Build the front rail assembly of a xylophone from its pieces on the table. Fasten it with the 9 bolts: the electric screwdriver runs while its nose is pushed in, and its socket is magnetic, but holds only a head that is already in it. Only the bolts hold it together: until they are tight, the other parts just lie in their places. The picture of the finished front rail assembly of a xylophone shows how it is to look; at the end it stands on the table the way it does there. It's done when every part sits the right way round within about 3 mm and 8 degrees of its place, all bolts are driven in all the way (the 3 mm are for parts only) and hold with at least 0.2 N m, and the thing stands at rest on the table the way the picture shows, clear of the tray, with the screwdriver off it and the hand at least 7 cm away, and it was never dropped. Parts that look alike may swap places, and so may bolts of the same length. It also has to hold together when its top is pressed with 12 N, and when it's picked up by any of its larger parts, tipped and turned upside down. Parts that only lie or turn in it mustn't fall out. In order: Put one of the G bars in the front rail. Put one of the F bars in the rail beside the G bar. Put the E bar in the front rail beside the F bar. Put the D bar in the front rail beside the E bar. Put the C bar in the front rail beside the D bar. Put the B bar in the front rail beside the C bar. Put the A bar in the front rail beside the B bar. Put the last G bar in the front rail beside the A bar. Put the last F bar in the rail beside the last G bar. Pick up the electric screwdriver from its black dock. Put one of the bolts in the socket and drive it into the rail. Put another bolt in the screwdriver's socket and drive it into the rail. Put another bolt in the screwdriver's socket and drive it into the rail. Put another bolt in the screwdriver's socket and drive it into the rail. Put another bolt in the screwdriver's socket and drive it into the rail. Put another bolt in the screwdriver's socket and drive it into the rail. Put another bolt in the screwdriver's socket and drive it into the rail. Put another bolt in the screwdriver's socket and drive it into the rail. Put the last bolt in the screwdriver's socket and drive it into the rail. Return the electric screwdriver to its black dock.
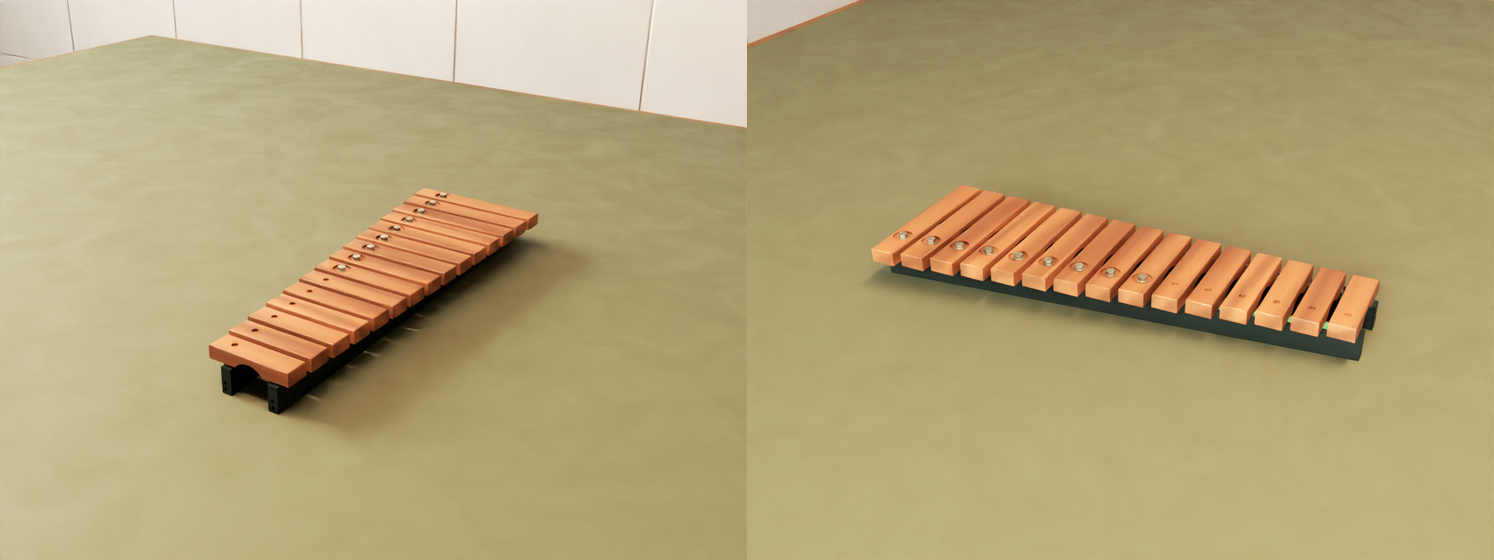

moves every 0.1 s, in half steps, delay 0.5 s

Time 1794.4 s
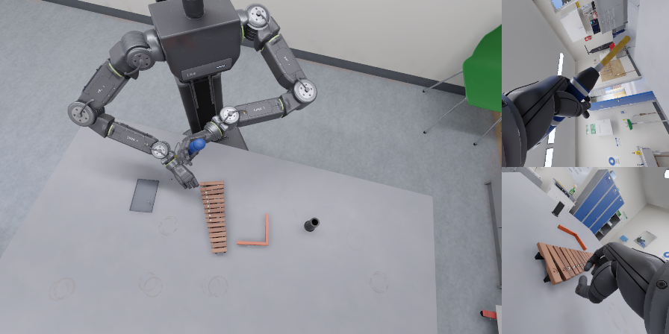C567 R454766339528592474562462432004t515528590i515552592m505537562r492534555l482533550e360707389 L461693331484525405594535493000t514453601i518440604m504467603r490451602l477452590e557693404

R439516526522540513500 L489574513499504502500
R438514530522538513500 L491568513499504502500
R437514535522538515500 L493560512499502502500
R441512536520534513500 L494548510
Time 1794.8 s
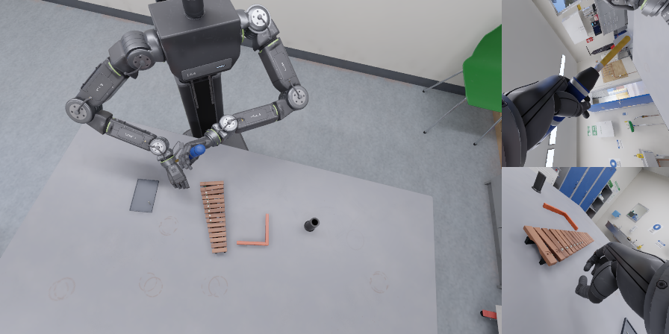C567 R444769340519596480545473415004t515528590i515552592m505537562r492534555l482533550e358706392 L459706333482522404593536491000t514453601i518440604m504467603r490451602l477452590e553708410

R451510533518528512500 L496536509
R467506525513520509500 L498522507500500500500
R483504515 L499510504
hold
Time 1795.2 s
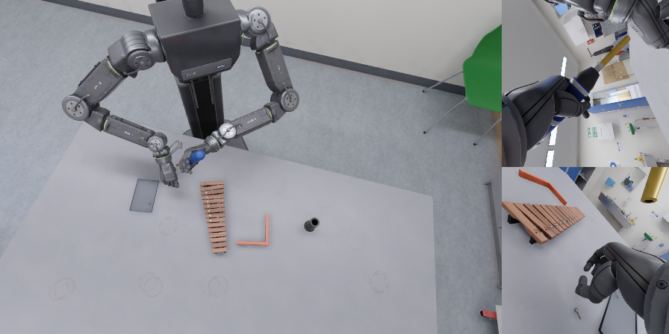C567 R433772344509599489525487404004t515528590i515552592m505537562r492534555l482533550e356703393 L456719335480521404592537489000t514452601i518440604m504467603r490451602l477452590e547720418

hold
L501498504
hold
hold
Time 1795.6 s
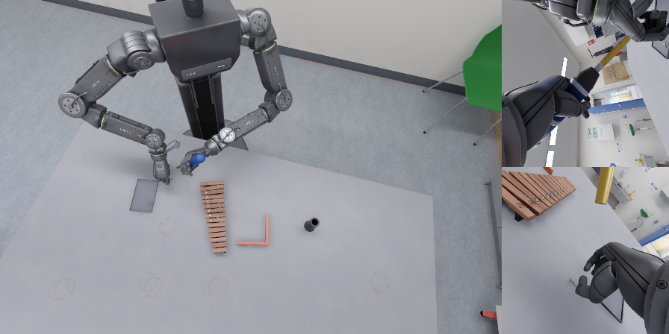C567 R423774350501600499507499400004t515528590i515552592m505537562r492534555l482533550e354701395 L455727336479520404592538488000t514452601i518440604m504467603r490451602l477452590e542726424

Lm500503498
hold
hold
hold
Lm500503499
hold
hold
Lm500504498
hold
Ll499500500
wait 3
Ll501500500
hold
hold
Ll501501500
